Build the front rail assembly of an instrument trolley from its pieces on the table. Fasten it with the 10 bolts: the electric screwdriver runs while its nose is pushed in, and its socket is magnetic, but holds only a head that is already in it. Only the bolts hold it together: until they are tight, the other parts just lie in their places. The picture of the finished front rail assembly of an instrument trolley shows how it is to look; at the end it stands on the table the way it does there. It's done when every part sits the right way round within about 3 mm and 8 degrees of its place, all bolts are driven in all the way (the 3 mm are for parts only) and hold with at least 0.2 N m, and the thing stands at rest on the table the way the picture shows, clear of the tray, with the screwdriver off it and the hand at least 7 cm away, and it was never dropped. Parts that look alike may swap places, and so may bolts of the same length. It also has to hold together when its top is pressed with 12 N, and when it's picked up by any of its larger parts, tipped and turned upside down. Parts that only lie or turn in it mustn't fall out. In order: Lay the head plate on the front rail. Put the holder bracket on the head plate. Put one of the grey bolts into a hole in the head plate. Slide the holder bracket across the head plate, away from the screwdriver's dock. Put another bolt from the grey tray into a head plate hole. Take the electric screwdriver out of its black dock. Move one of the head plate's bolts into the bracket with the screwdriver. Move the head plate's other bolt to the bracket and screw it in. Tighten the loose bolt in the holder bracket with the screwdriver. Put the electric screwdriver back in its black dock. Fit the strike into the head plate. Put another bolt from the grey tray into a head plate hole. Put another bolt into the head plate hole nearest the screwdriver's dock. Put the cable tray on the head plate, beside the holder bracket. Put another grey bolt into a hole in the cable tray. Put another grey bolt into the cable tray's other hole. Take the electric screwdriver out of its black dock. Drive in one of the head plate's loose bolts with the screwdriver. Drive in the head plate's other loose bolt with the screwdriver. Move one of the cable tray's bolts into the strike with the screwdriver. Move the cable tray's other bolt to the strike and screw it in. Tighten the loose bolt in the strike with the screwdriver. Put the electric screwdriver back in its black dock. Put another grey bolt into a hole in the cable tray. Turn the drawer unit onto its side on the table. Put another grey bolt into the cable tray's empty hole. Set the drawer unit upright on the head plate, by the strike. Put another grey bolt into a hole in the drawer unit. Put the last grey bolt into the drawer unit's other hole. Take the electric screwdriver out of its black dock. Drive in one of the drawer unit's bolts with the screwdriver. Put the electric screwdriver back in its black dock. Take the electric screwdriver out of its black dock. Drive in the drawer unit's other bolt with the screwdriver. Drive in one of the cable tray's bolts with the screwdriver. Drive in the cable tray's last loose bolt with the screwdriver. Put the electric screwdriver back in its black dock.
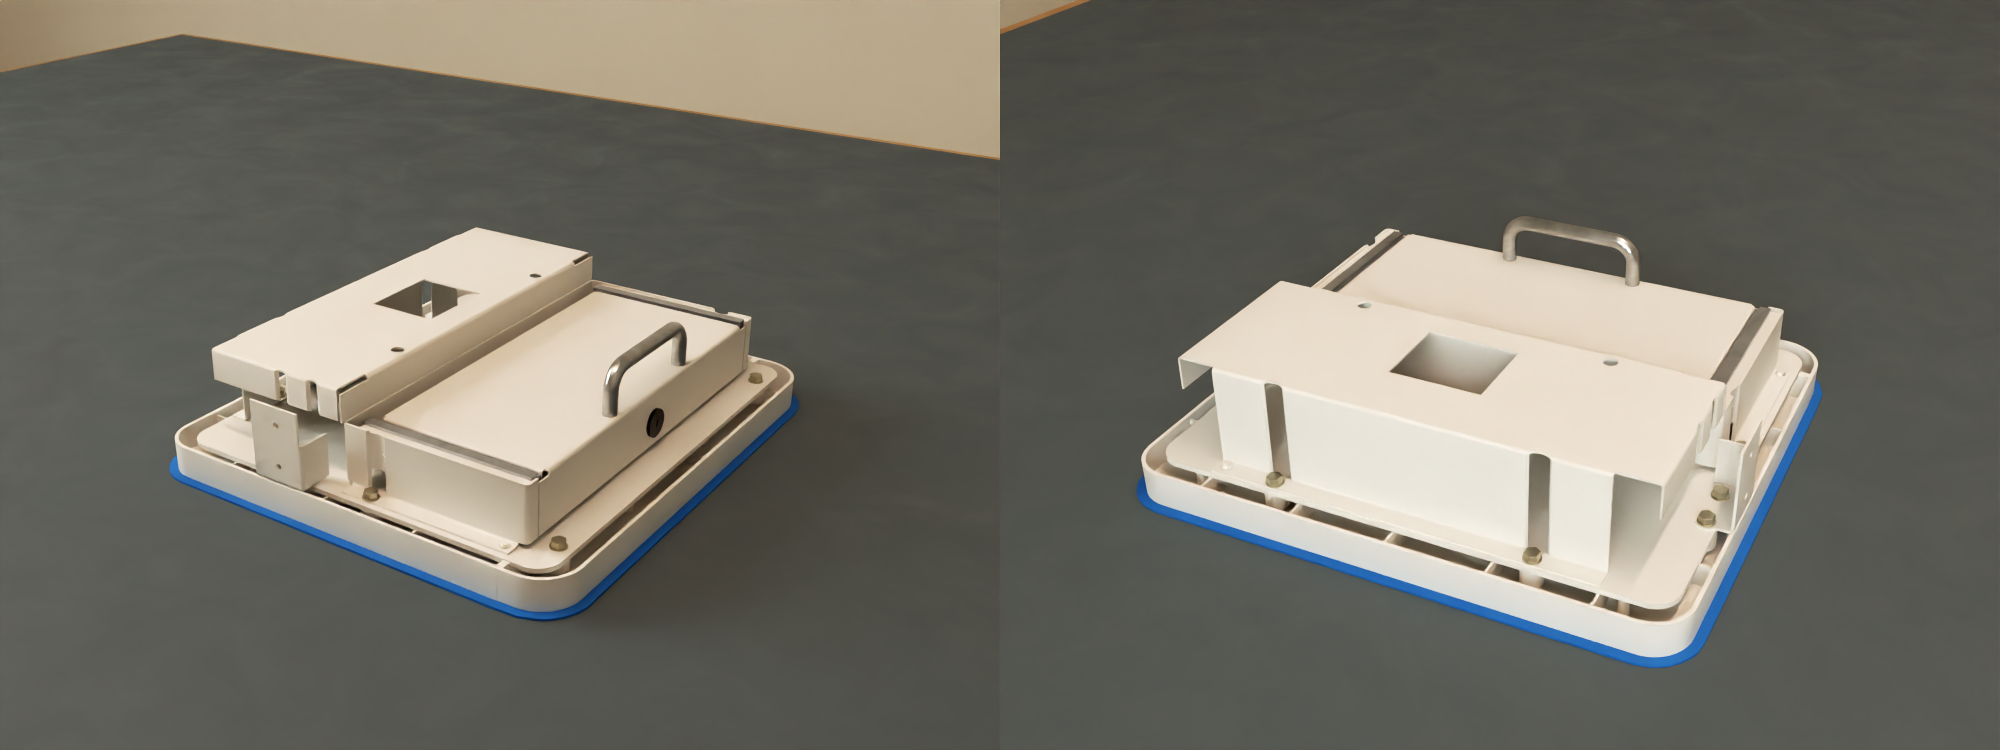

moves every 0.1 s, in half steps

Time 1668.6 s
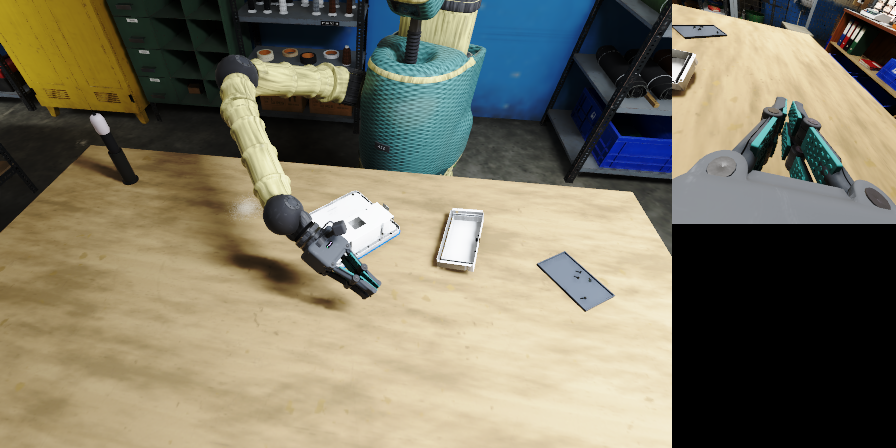C547 R521662352576544452446500416006e436615491

hold
hold
hold
R502500500
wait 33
R496496504502498498500
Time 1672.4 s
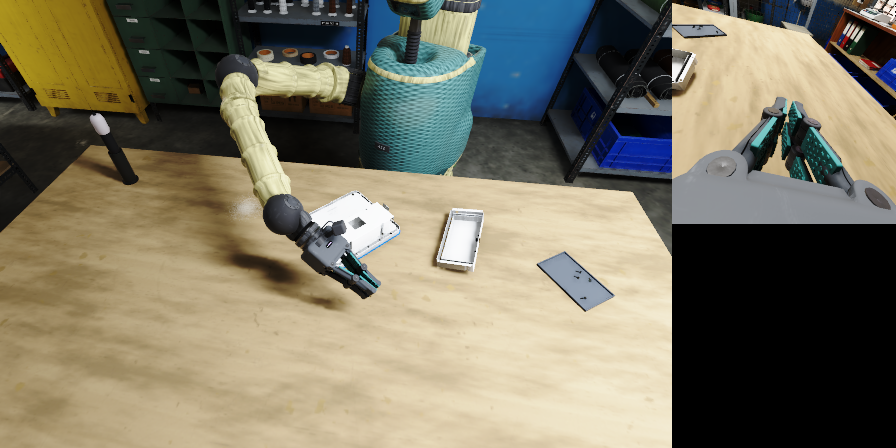C547 R520662352575544452446500416006e436615491

R487488513506496492500
R473474525511492486500
R458462534517486483500
R450454542523484481500
R448454546529484481500
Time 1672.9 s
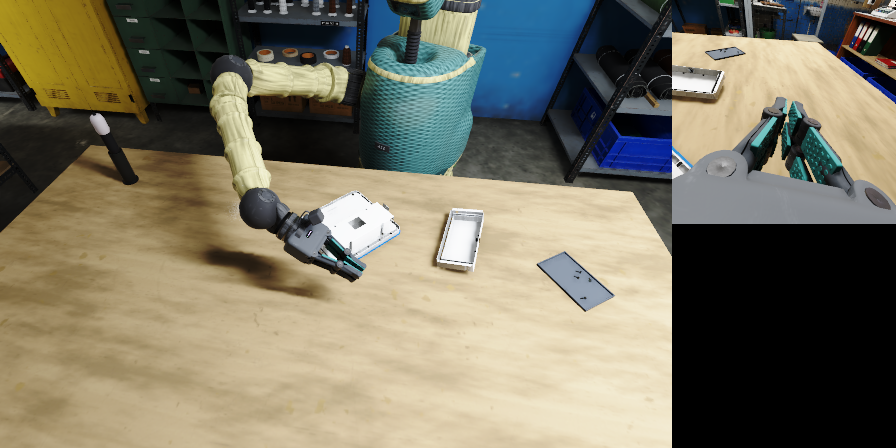C547 R512654359584540464454517413006e430617495

R448456548531484485500
R448458546532486494500
R452462544534486502500
R462470538534486510500
R468478533533488516500
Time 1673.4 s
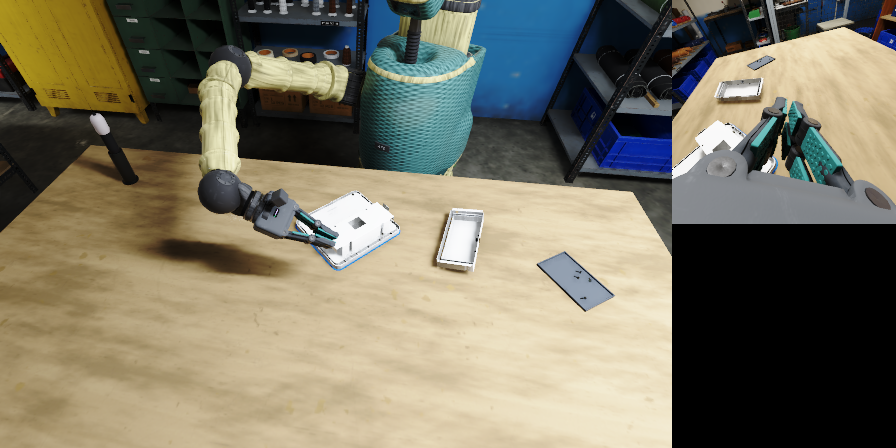C547 R498644371589544486465544417006e431611498

R477484531531488519500
R485488529529488523500
R491494526527488527500
R495496524525490529500
R499500522523490531500
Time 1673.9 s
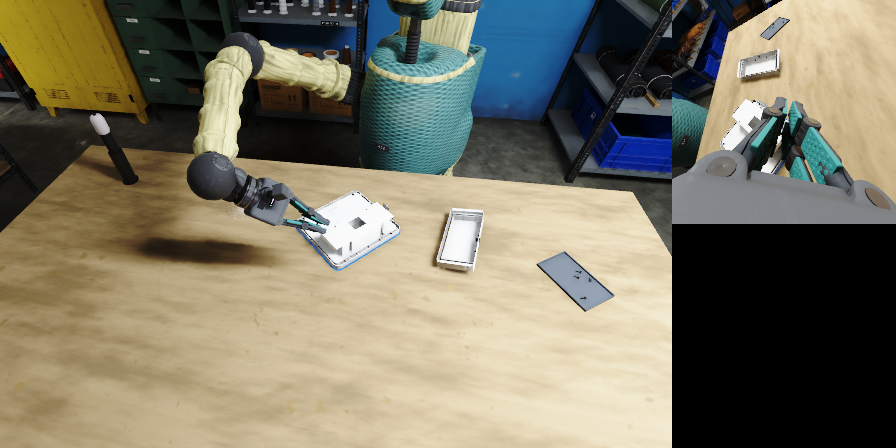C547 R494642378577563508461557427006e442601494

R503504520521490531500
R507510516518490533500
R511514517518490535500
R515516515516492537500
R519522513512496537500
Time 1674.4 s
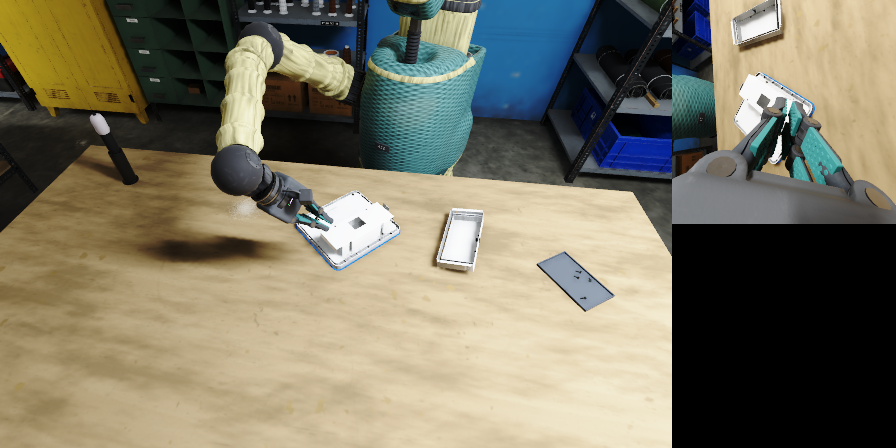C547 R495645383554580526450555433006e457594489

R526526511510498537500
R530530507506498536500
R538534506504500538500
R542538506500502538500
R544542502496504538500
